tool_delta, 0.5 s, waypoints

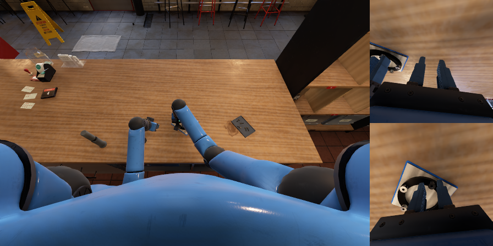R -32 804 410, 0 100 0, -100 0 0, 26. L -195 771 390, 16 89 43, -94 0 35, 28. Base. Head 0 62. Camera 846, 0 88 47, 100 0 0

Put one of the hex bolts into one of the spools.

R495422472512511470500 L500500500 B500500500 E500501
